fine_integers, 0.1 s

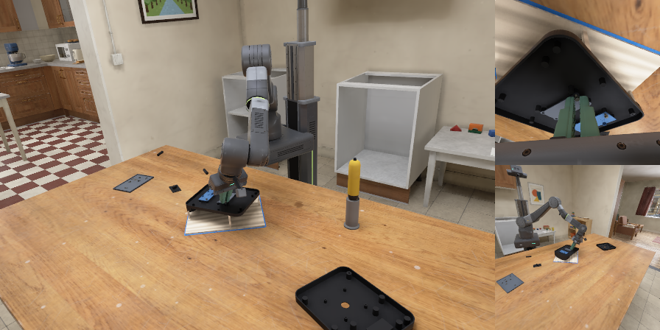R 504 396 82, -2 -48 -88, 100 -4 0, 6. Base. Camera 931 1305 630, -46 -79 -40, -85 53 -8
50414,39623,8188,19878,19053,-5104,610,0,0,0

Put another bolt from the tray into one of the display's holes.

50404,39641,8548,20039,19230,-4909,545,-1,3,0
